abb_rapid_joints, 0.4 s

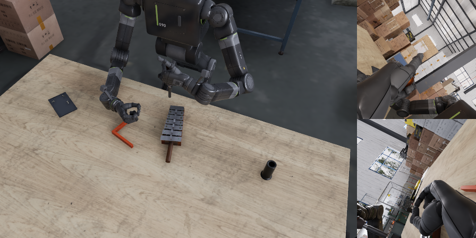R joints 23 11 -26 74 124 -51 -1, 474 40 136, -32 91 26, 94 33 -3, 0, tips 18 37 106, 19 51 108, 6 45 65, -10 42 57, -22 41 52. L joints 23 34 -13 110 135 -69 28, 336 96 343, -69 -69 21, -72 69 -10, 0, tips 69 -94 79, 22 -33 70, 5 -29 61, -12 -28 58, -29 -50 72. Torso joints 283. Base. Camera 1167 517 1083, -58 -25 -77, -40 91 1
T_ROB_R: MoveAbsJ [22.9,10.7,-26.3,73.8,124.1,-51.3,-1.4], vmax, fine, tool0;
T_ROB_R: g_MoveTo 0.0;
T_ROB_R: Set_thumb [18.5,37.4,106.3];
T_ROB_R: Set_index [19.2,50.9,107.8];
T_ROB_R: Set_middle [6.5,44.9,64.6];
T_ROB_R: Set_ring [-9.7,41.9,57.4];
T_ROB_R: Set_little [-21.7,41.1,52.5];
T_ROB_L: MoveAbsJ [23.2,33.5,-13.2,109.6,135.1,-68.5,27.9], vmax, fine, tool0;
T_ROB_L: g_MoveTo 0.0;
T_ROB_L: Set_thumb [68.6,-93.8,79.0];
T_ROB_L: Set_index [21.7,-32.6,69.7];
T_ROB_L: Set_middle [4.9,-29.4,60.9];
T_ROB_L: Set_ring [-11.6,-28.0,58.4];
T_ROB_L: Set_little [-29.4,-49.8,72.4];
Set_torso [282.6];
Set_base [0.0,0.0,0.0];

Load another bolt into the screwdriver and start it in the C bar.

T_ROB_R: Set_thumb [18.6,41.9,103.5];
T_ROB_R: Set_index [20.2,47.9,106.8];
T_ROB_R: Set_middle [6.4,44.9,64.6];
T_ROB_R: Set_ring [-10.6,41.7,57.4];
T_ROB_R: Set_little [-21.4,41.1,52.5];
T_ROB_L: MoveAbsJ [35.7,23.5,-21.8,95.3,129.8,-67.0,27.4], vmax, fine, tool0;
T_ROB_L: Set_thumb [64.4,-95.9,79.6];
T_ROB_L: Set_index [22.2,-35.0,64.0];
T_ROB_L: Set_middle [5.1,-32.7,58.2];
T_ROB_L: Set_ring [-11.7,-30.5,54.5];
T_ROB_L: Set_little [-29.4,-49.8,71.7];
Set_base [-0.1,0.1,0.0];
